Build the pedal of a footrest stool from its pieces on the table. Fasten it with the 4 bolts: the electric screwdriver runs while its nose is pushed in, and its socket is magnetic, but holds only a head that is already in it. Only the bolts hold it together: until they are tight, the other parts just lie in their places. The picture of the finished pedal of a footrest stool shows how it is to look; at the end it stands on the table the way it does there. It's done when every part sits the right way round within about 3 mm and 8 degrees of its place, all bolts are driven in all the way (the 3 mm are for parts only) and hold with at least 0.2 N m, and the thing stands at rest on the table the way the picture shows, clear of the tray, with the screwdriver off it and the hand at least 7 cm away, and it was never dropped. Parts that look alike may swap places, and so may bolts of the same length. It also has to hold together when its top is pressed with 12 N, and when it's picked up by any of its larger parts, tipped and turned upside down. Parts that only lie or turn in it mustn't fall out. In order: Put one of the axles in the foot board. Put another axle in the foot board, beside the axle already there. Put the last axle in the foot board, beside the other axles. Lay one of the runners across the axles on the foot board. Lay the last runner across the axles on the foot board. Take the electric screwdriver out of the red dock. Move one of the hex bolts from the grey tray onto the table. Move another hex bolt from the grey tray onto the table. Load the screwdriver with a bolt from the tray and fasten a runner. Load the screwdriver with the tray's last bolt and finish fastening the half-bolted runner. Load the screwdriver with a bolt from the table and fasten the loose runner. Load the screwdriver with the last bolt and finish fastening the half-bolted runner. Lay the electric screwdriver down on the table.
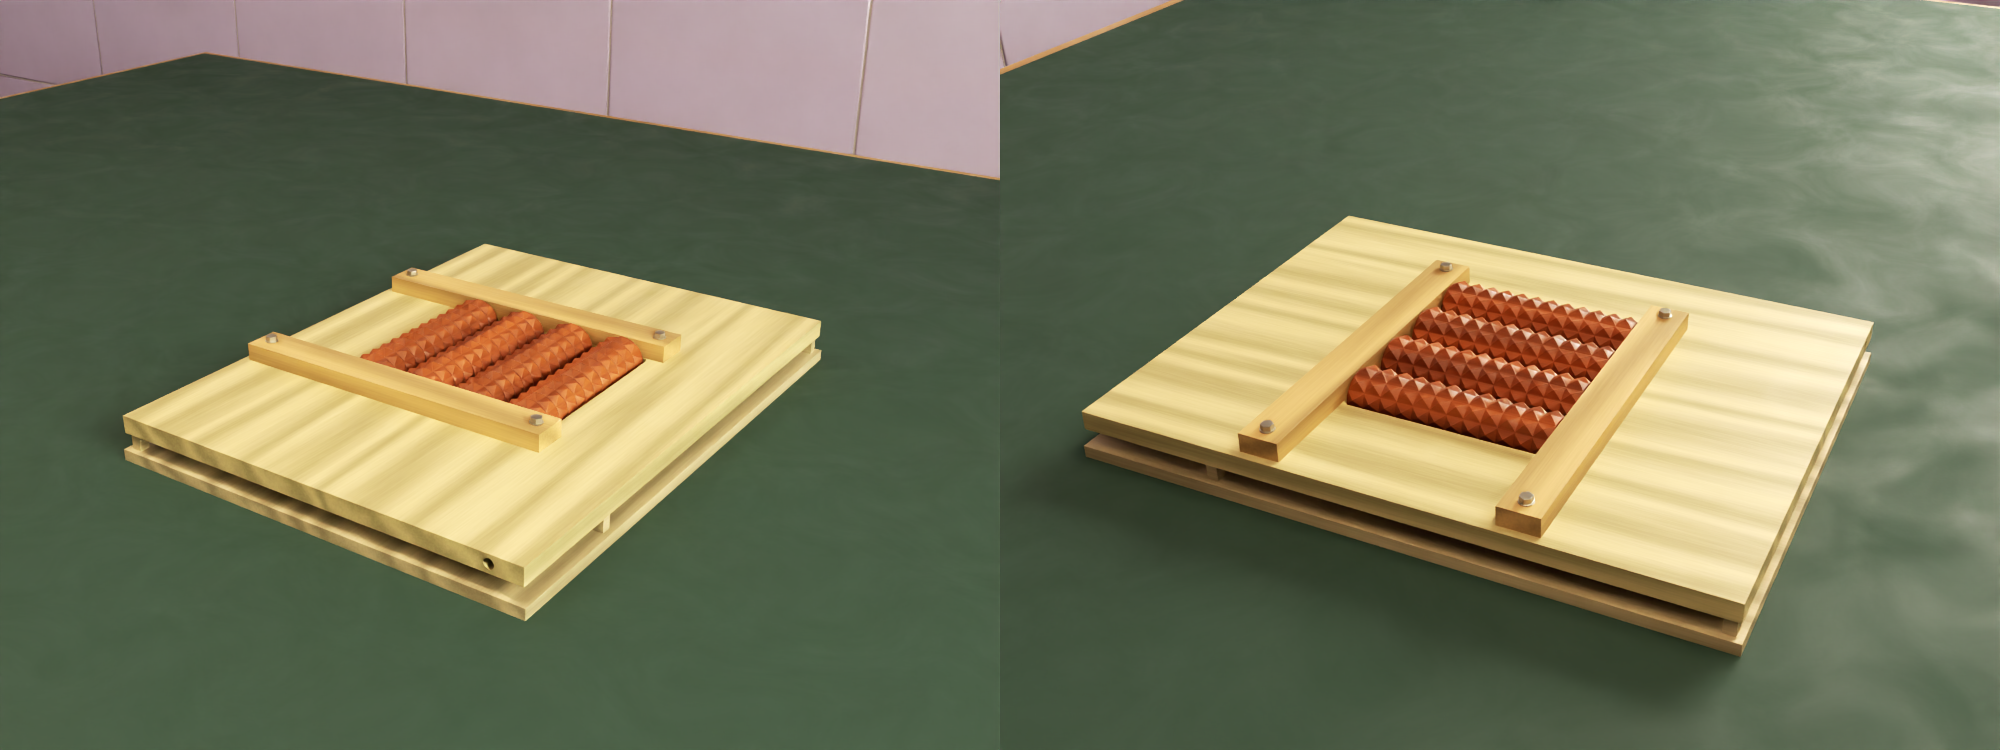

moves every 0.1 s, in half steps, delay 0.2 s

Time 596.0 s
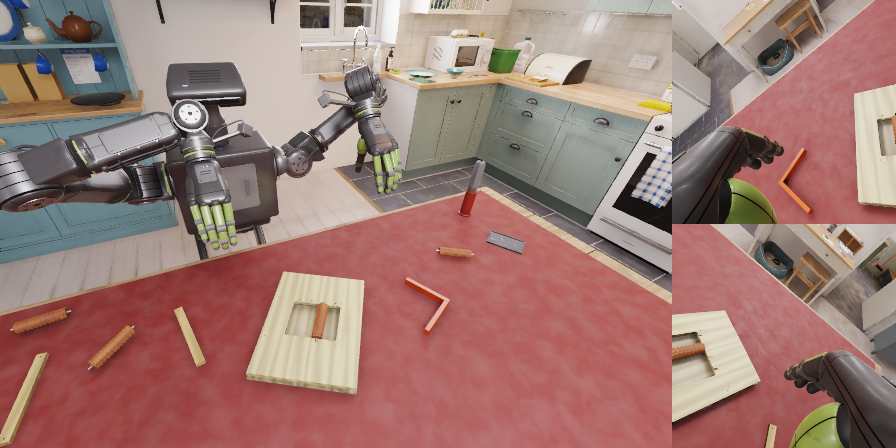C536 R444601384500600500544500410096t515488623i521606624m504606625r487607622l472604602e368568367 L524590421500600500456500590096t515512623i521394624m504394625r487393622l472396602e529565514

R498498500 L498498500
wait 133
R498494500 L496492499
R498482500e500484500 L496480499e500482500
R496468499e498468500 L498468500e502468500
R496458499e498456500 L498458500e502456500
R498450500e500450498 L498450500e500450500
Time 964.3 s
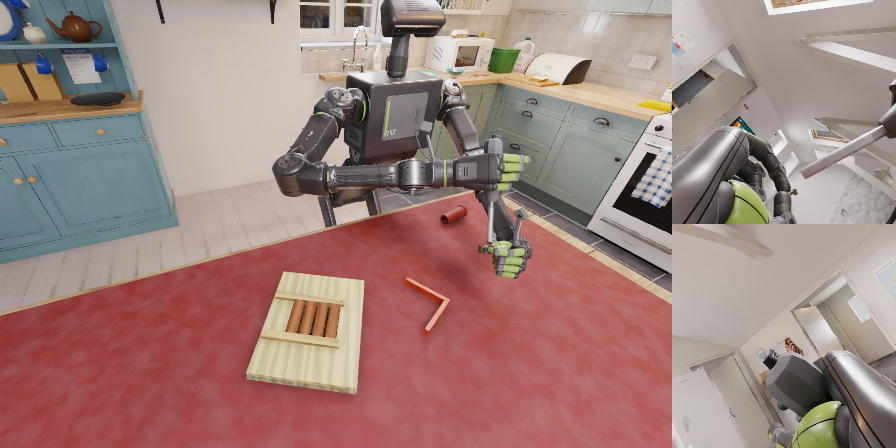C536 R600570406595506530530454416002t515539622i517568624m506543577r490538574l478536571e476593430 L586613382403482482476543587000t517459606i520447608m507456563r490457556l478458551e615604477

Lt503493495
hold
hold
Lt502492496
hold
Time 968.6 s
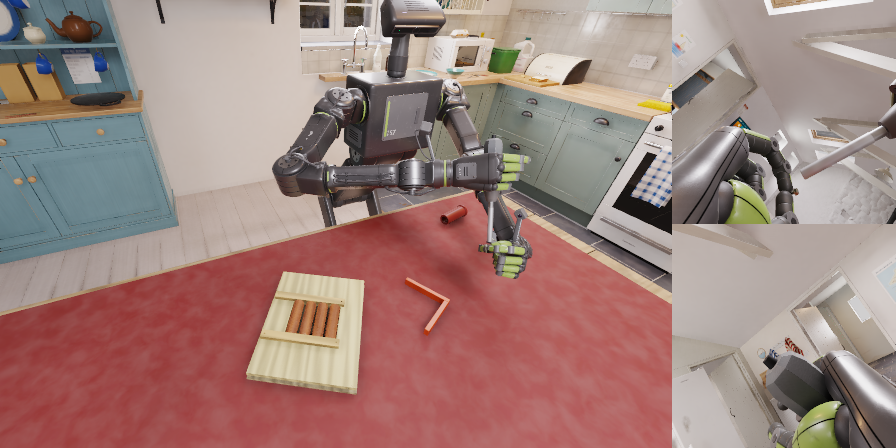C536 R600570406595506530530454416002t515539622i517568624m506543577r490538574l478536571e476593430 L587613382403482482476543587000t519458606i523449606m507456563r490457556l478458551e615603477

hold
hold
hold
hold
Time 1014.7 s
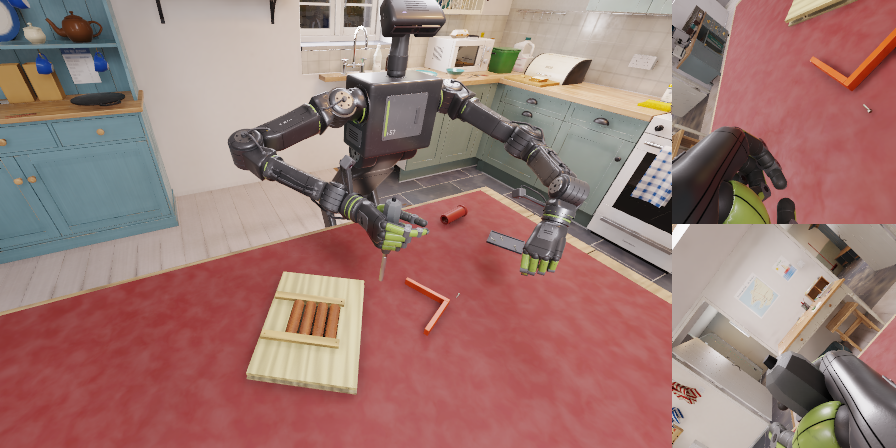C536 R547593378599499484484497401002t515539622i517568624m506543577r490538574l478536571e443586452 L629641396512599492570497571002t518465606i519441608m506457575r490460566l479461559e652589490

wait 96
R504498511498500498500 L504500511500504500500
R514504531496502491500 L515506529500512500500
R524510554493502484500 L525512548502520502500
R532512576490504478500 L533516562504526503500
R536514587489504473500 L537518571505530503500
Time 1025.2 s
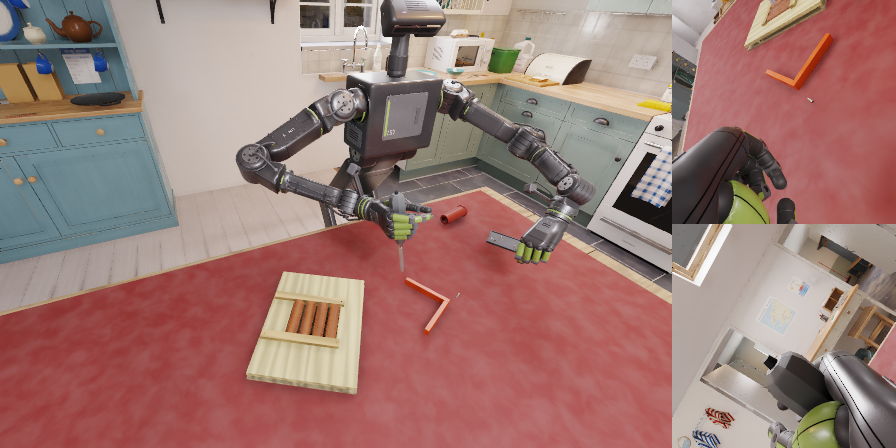C536 R555597397595475481479492403002t515539622i517568624m506543577r490538574l478536571e447599453 L638647413508599492586496550002t518465606i519441608m506457575r490460566l479461559e661594500

R542518594485504471500 L540520575507534504500e517502526
R543516590487502471500 L540522577505534503500
R539512579489502473500 L542522578505536503500
R532508564490502478500e558552518 L538522577505534503500
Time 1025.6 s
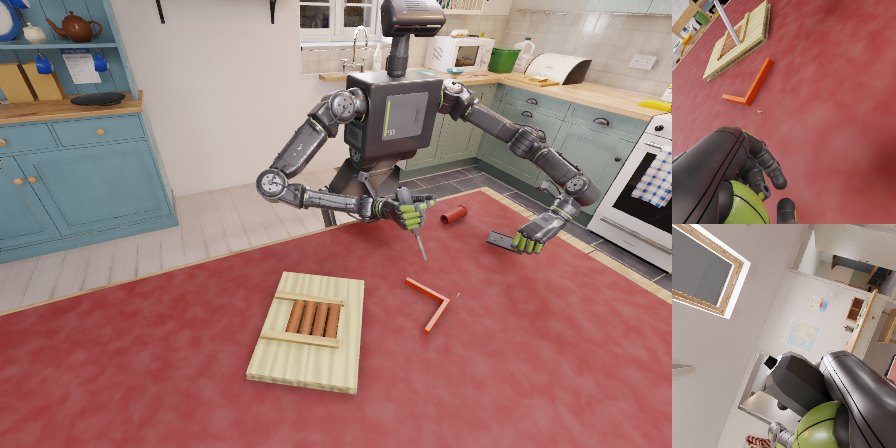C536 R563601417585451481473489404001t515539622i517568624m506543577r490538574l478536571e458620458 L646652429504600495597497526002t518465606i519441608m506457575r490460566l479461559e665596508

R522504545493502484500 L535524572505532503500
R513500527496500491500 L527528560505528503500
L518530540505520503500
L511528525504510501500
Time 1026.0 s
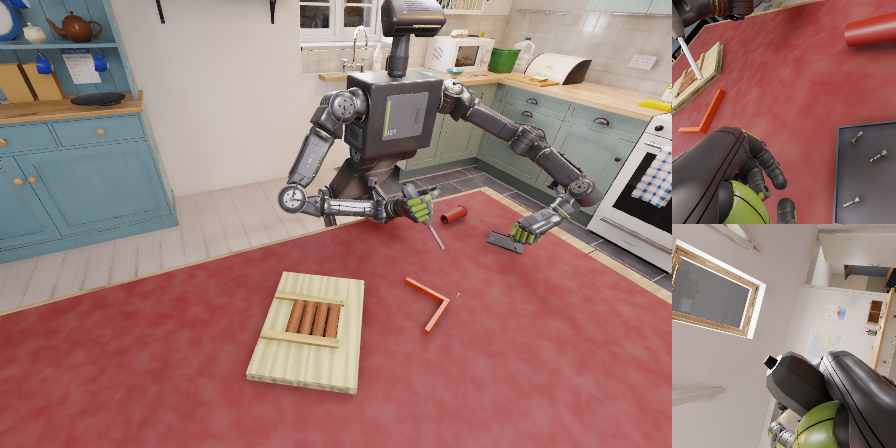C536 R570602430576437484469487406001t515539622i517568624m506543577r490538574l478536571e470632463 L654657444502600497600499503002t518465606i519441608m506457575r490460566l479461559e669598515

R498496500 L504520511502504498500
L502514502500502498500
hold
hold
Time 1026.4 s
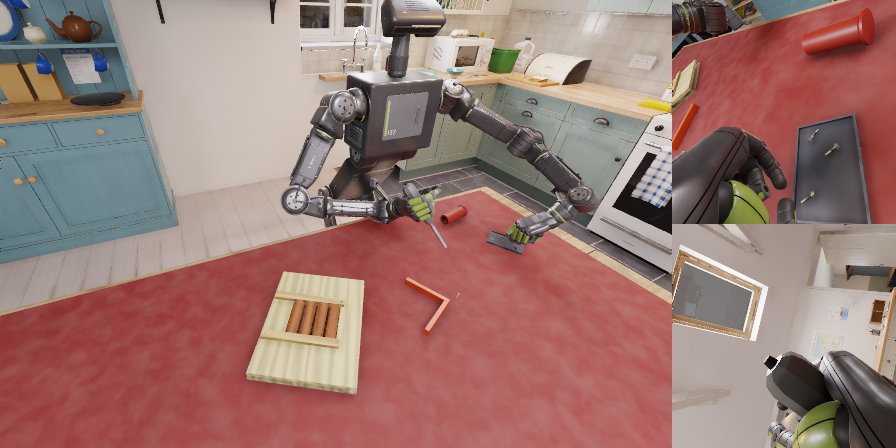C536 R571603433574435484469487406001t515539622i517568624m506543577r490538574l478536571e472633463 L658664452500600500599500490002t518465606i519441608m506457575r490460566l479461559e668600516

hold
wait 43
L497498504
L497504505
L498512508
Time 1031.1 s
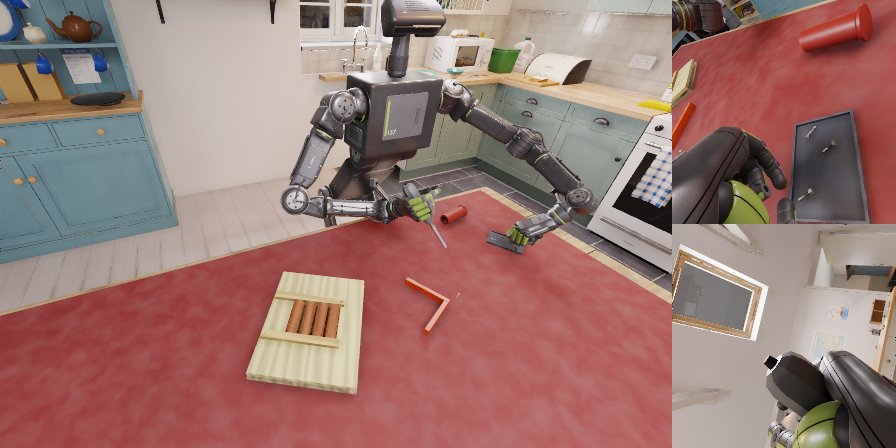C536 R571603433574435484469487406001t515539622i517568624m506543577r490538574l478536571e472633463 L658665451500600500599500489002t518465606i519441608m506457575r490460566l479461559e668600515

L500516508
L500516508
L499514506
L497512504e499500496
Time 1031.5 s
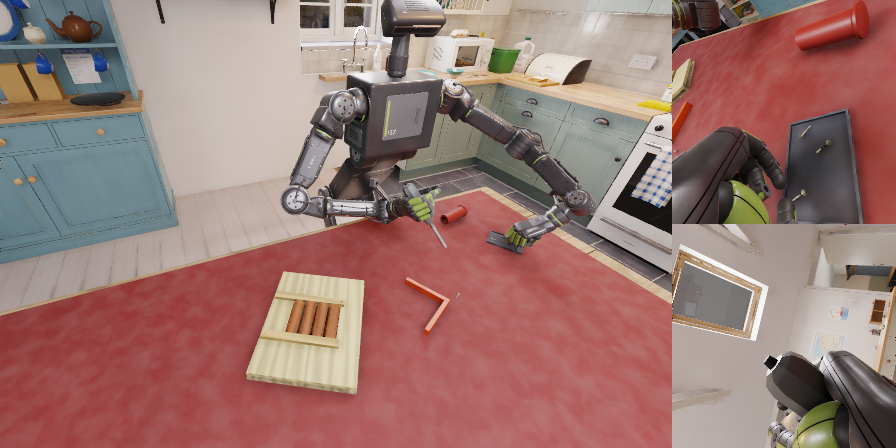C536 R571603433574435484469487406001t515539622i517568624m506543577r490538574l478536571e472633463 L658667453500600500599500489002t518465606i519441608m506457575r490460566l479461559e668601516

L497508504
L500502502
hold
hold
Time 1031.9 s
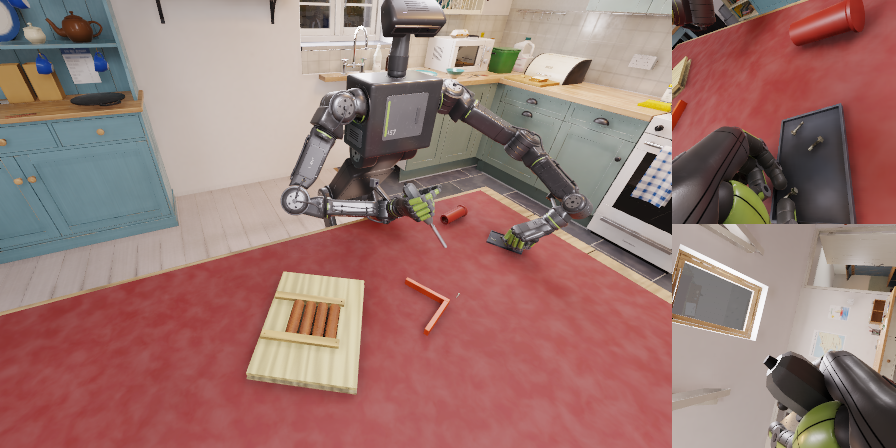C536 R571603433574435484469487406001t515539622i517568624m506543577r490538574l478536571e472633463 L658671453500600500599500489002t518465606i519441608m506457575r490460566l479461559e668602516

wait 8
L500500502
hold
L498500502
hold
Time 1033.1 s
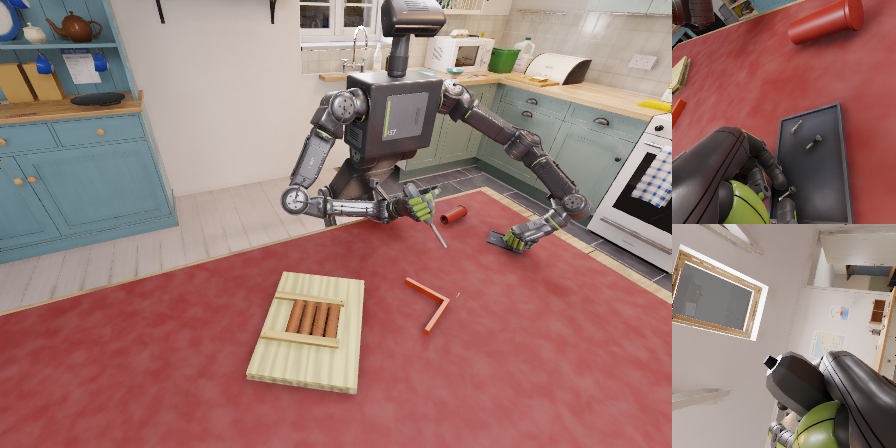C536 R571602433574435484469487406001t515539622i517568624m506543577r490538574l478536571e472633463 L658671453500600500599500489002t518465606i519441608m506457575r490460566l479461559e667602516

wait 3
Lt500498500i500501500
Lt500497499i500502499m500500498r500500498l500500499
Lm500500497r500500497l500500497
Lm500500497r500500497
Lm500500497r500500497l500500498
R498498502 Lm500500497r500499498l500499498
Lm500500497r500499498
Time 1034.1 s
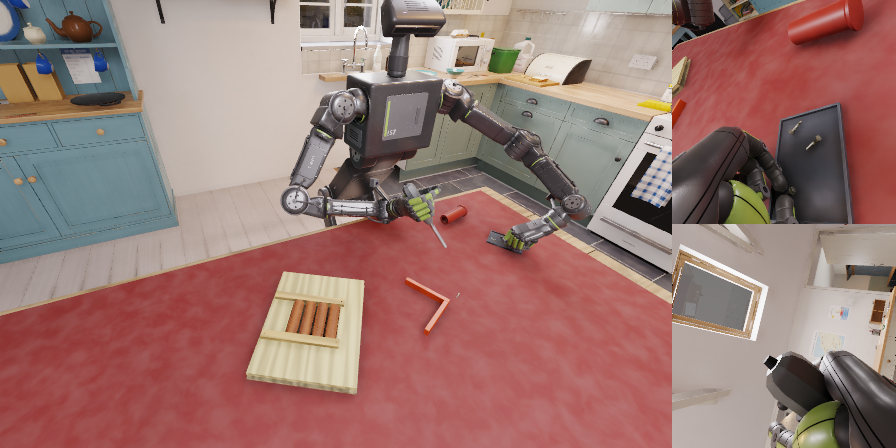C536 R571603433574435484469487406001t515539622i517568624m506543577r490538574l478536571e472633463 L658671453500600500599500489000t518463605i519443607m506457572r490460563l479461557e667602516

hold
Lt500499500i500501500
hold
hold
Li500501500
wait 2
Lt500499500
hold
Li500501500
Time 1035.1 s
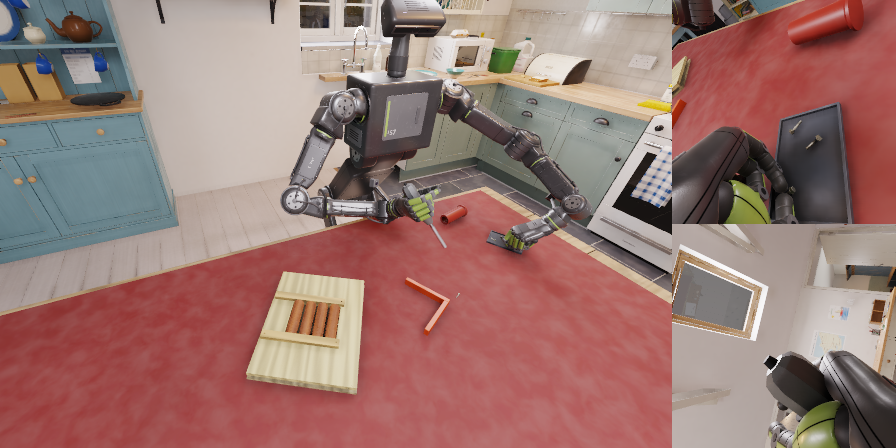C536 R570603433574435484469487406001t515539622i517568624m506543577r490538574l478536571e471633463 L658671453500600500599500489000t518461605i519444607m506457568r490459561l479460555e667602516

hold
hold
Lt500499500i500501500
hold
hold
Li500501500
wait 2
Lt500499500
hold
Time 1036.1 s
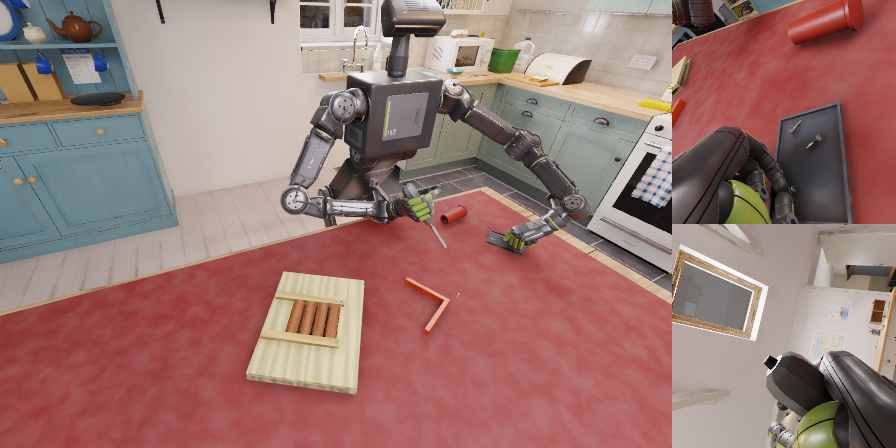C536 R570603433574435484469487406001t515539622i517568624m506543577r490538574l478536571e471633463 L658671453500600500599500489000t518460606i519446607m506457568r490459561l479460555e667602516

hold
Li500501500
hold
hold
hold
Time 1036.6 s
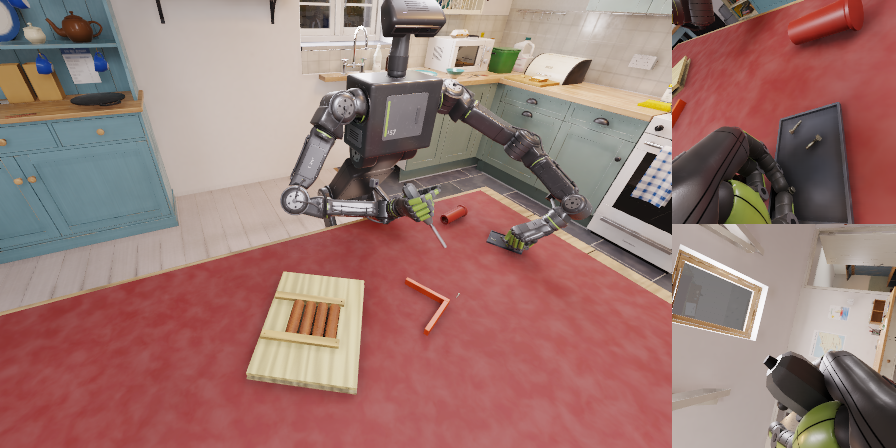C536 R570603433574435484469487406001t515539622i517568624m506543577r490538574l478536571e471633463 L658671453500600500599500489000t518460606i519446607m506457568r490459561l479460555e667602516

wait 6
L499500504
L498500510
L497498516
R500496502 L497498516
L498498512
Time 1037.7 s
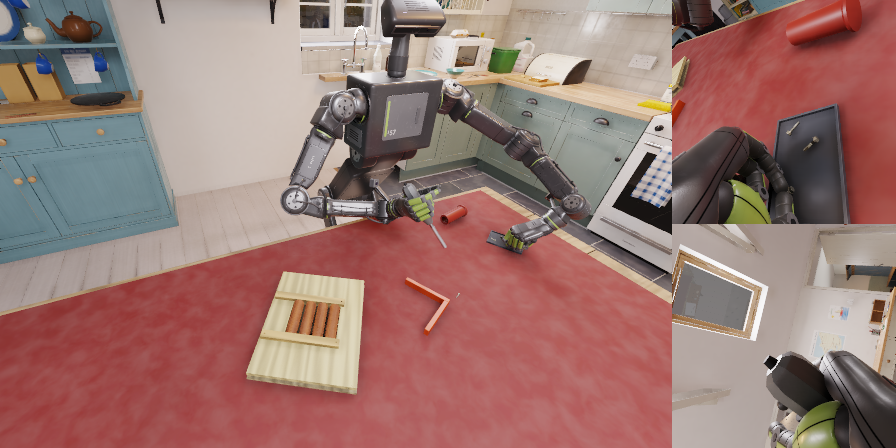C536 R570603432574435484469487406001t515539622i517568624m506543577r490538574l478536571e471633463 L658671455500600500599500489000t518460606i519446607m506457568r490459561l479460555e668602517

Lt500499499
hold
hold
hold
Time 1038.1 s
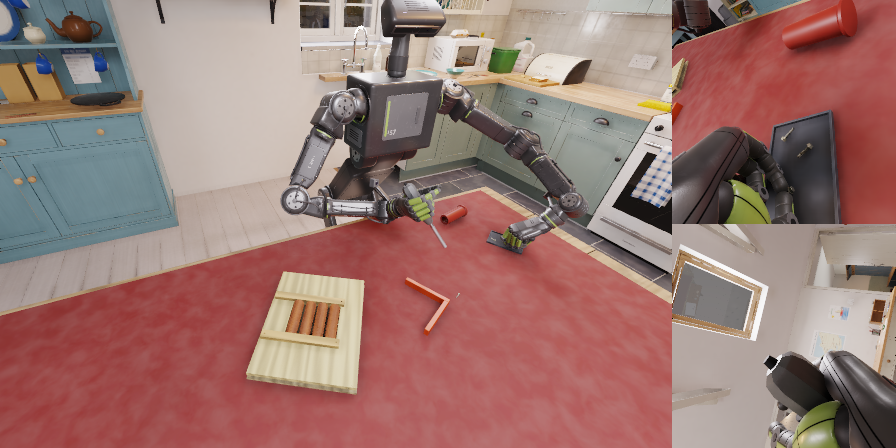C536 R570603433574435484469487406001t515539622i517568624m506543577r490538574l478536571e471633463 L658671456500600500599500489000t518460606i519446607m506457568r490459561l479460555e669602520

Lt500499500e483534503
hold
hold
hold
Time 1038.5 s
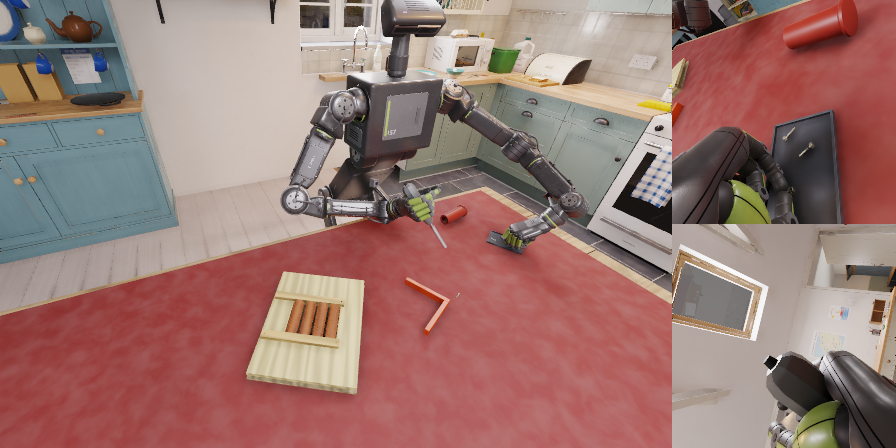C536 R570603432574435484469487406001t515539622i517568624m506543577r490538574l478536571e471633463 L658671456500600500599500489000t518459605i519446607m506457568r490459561l479460555e667605520

Li500502499
hold
hold
hold
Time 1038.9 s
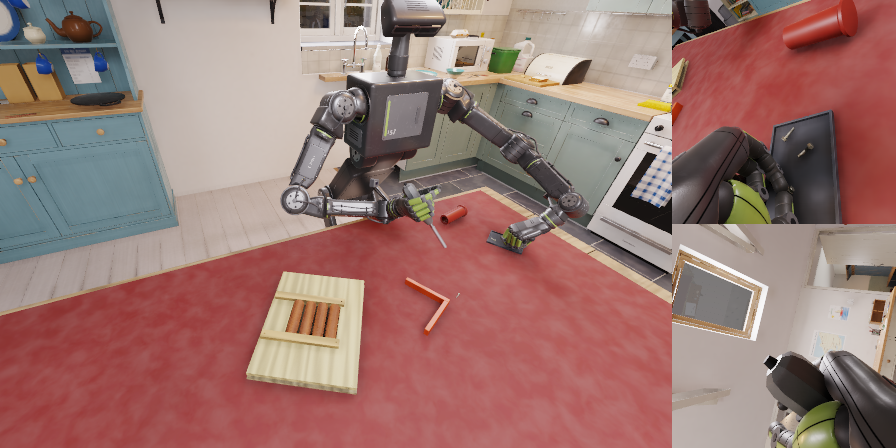C536 R570603433574435484469487406001t515539622i517568624m506543577r490538574l478536571e471633463 L658671456500600500599500489000t518460606i519446607m506457568r490459561l479460555e667606520

hold
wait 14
Li500501500
Lt500501500i500499500
Lt500503500i500497500
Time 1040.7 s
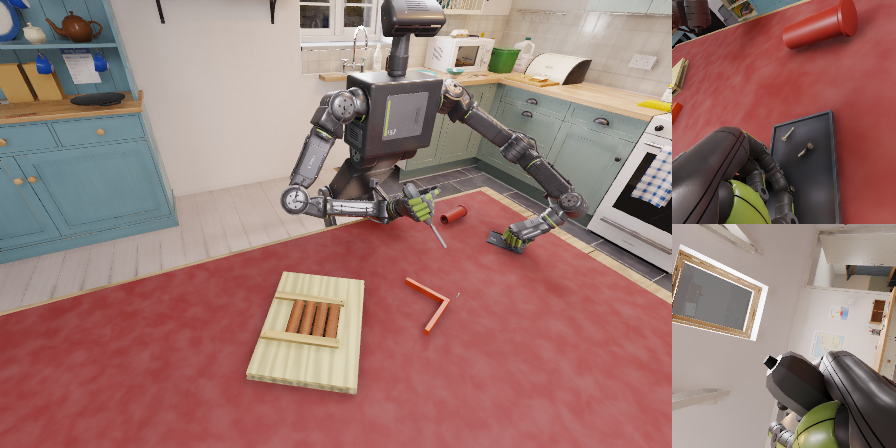C536 R570603433574435484469487406001t515539622i517568624m506543577r490538574l478536571e471633463 L658671456500600500599500489000t518460606i519446607m506457568r490459561l479460555e667606520

hold
Lt500503500m500500502r500500502l500500501
hold
Lm500500502
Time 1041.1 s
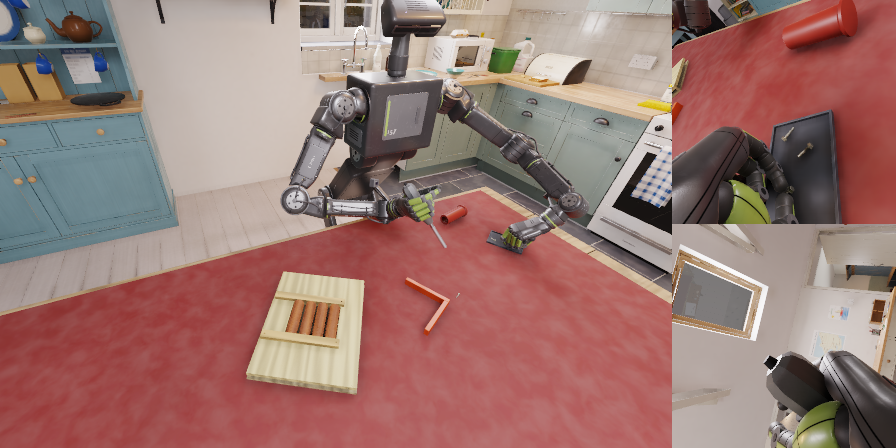C536 R570603433574435484469487406001t515539622i517568624m506543577r490538574l478536571e471633463 L658671456500600500599500489000t518462606i519444607m506457568r490459561l479460555e667606520

L500500502t500499501i500500501m500500505r500501504l500501504
Lt500498500i500501500m500500503r500501503l500501503
Lt500496499i500503499m500500499r500500499l500501500
L500502502t500496498i500504499r500500497l501500497
Li500503499m500500497r500500497
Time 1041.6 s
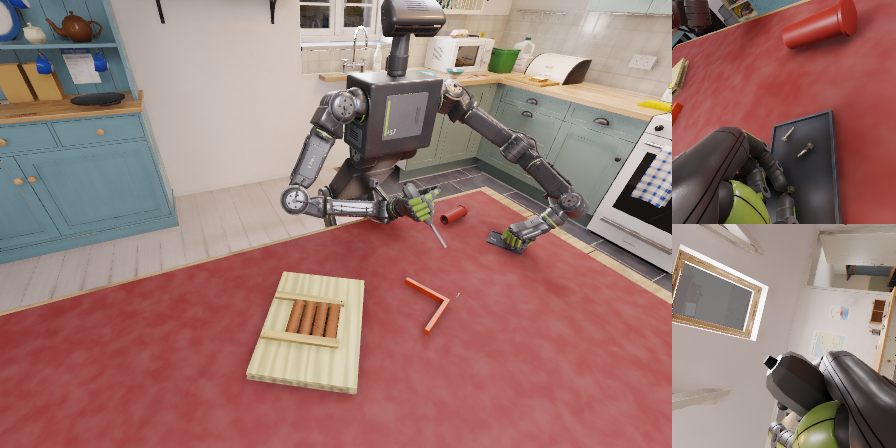C536 R570603433574435484469487406001t515539622i517568624m506543577r490538574l478536571e471633463 L658671456500600500599500489000t518462606i519443607m506457573r490460565l479460559e667606520

L498498502t500498499m500500497r500500497l501499498
Lt500498499i500502499m500500497r500500497l500500498
L500500502t500497499m500500497l500500498
Lm500500497r500500497l500500498
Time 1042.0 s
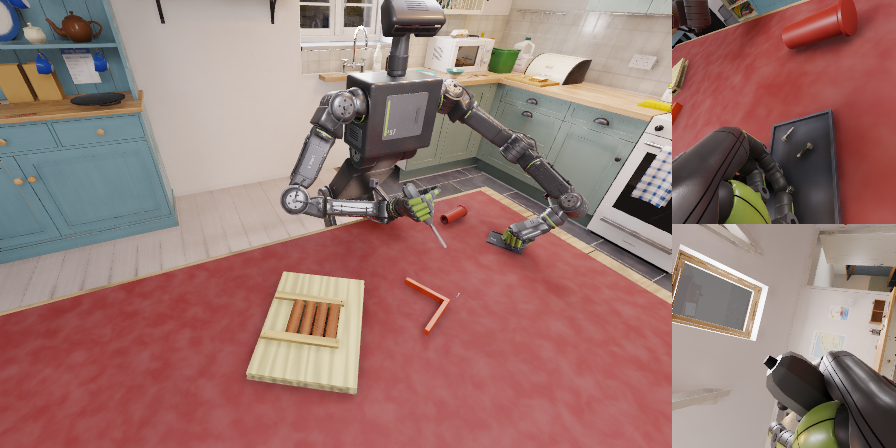C536 R570603433574435484469487406001t515539622i517568624m506543577r490538574l478536571e471633463 L658672456500600500599500489000t518460605i519446606m506457569r490460562l479460556e667606520

Lm500500497l500499498
Li500503499r500499498l500499498
Lm500499498
Lr500499499l500499499
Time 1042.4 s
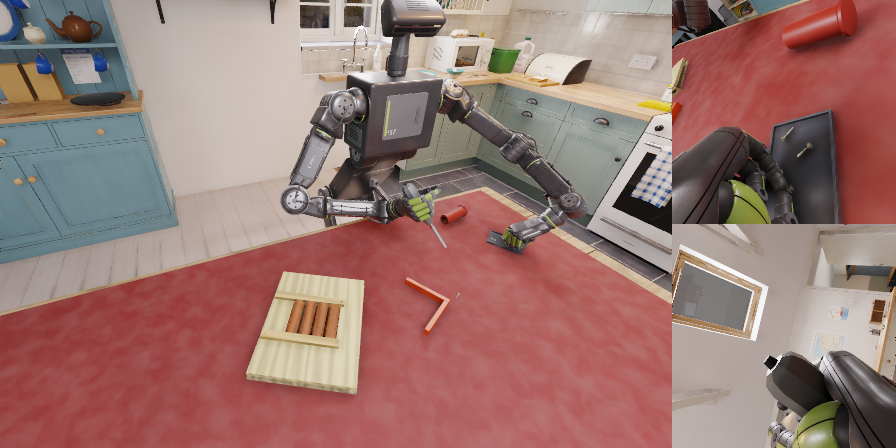C536 R570603433574435484469487406001t515539622i517568624m506543577r490538574l478536571e471633463 L658672456500600500599500489000t518459605i519446606m506457565r490460558l479460553e667606520

Lr499499499l500499499
Lm500499499
Lr499499499e470550498
Lr500499499
L499500504502500500500r500498499
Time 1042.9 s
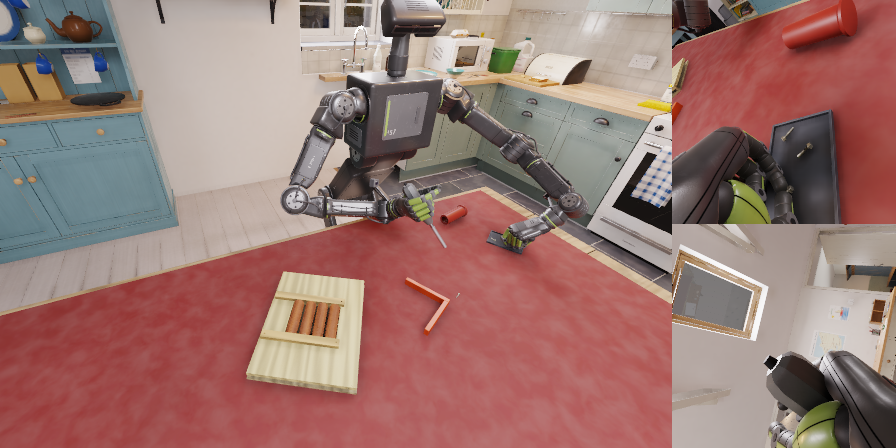C536 R570603433574435484469487406001t515539622i517568624m506543577r490538574l478536571e471633463 L658672456500600500599500489000t518459605i519446606m506456563r490459557l478458551e667606520

hold
hold
hold
hold
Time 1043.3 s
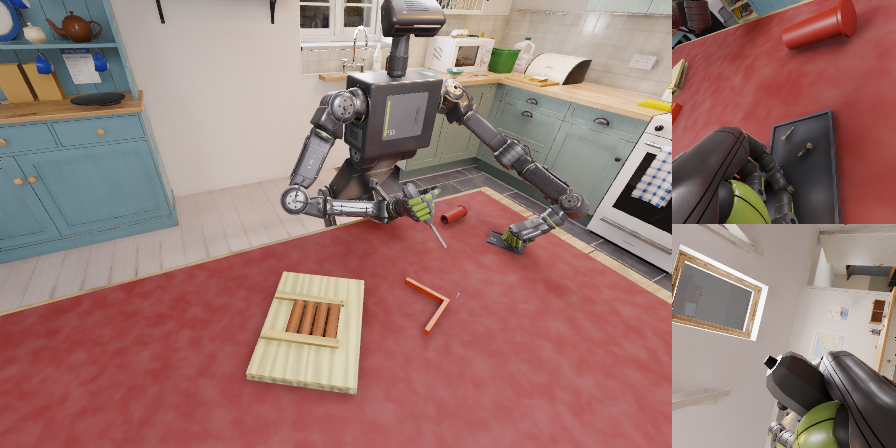C536 R570603433574435484469487406001t515539622i517568624m506543577r490538574l478536571e471633463 L658671456500600500599500489000t518459605i519446607m506455563r490457556l478458551e663613520

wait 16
L498498502i501503499
L498494502m500500501r500501501l500500501
L500488502t501497499m500501502
L500480502t500496499i500504498r500501502l501501501
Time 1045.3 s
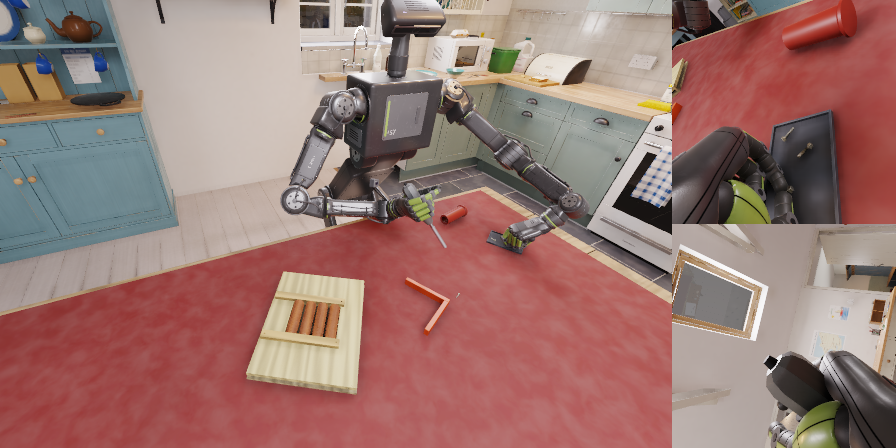C536 R570603433574435484469487406001t515539622i517568624m506543577r490538574l478536571e471633463 L658671456500600500599500489000t518459605i519446607m506455563r490457556l478458551e663613520

L500474502t501495498i501505497r500500501
L498474502i501506497
L498476502t501494497i501507496m500499499r500499499
L498480502l500499499
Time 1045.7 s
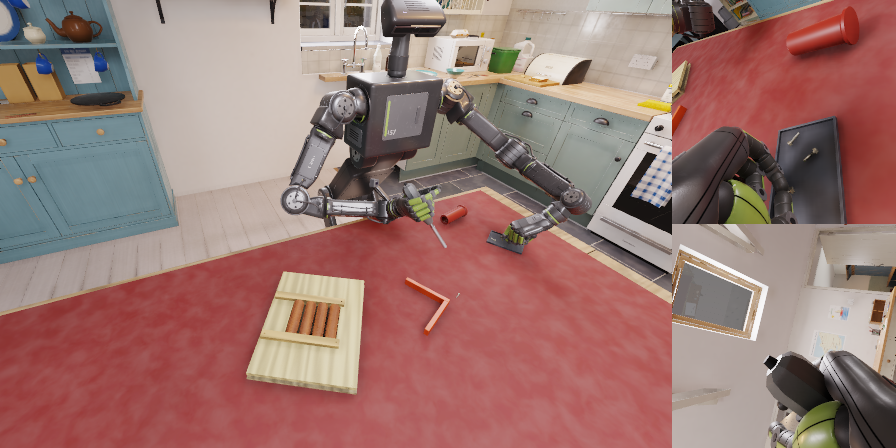C536 R570603433574435484469487406001t515539622i517568624m506543577r490538574l478536571e471633463 L658667456500600500599500489000t518459606i520446607m506456565r490458558l479459552e664612521

L500486502
Lm500500499r500500499
hold
hold
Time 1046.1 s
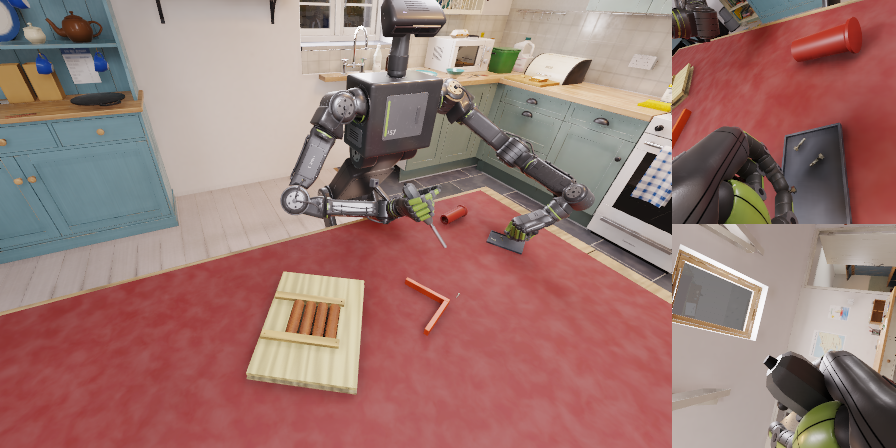C536 R570603433574435484469487406001t515539622i517568624m506543577r490538574l478536571e471633463 L658664456500600500599500489000t518459606i519446607m507455564r490457557l478458551e665611521

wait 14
Li502507495
hold
hold
hold
hold
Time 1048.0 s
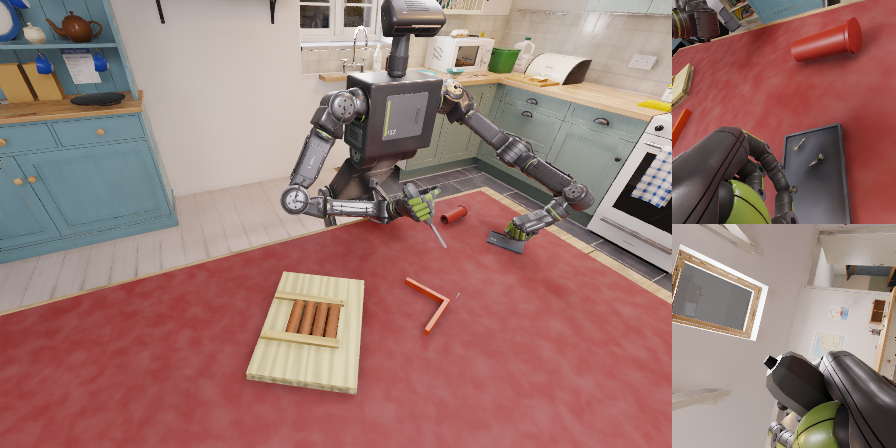C536 R570603433574435484469487406001t515539622i517568624m506543577r490538574l478536571e471633463 L658664456500600500599500489000t518459606i520446607m507455563r490457556l478458551e665611521

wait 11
Lt501494497
hold
hold
hold
hold
hold
Li500508495
hold
hold
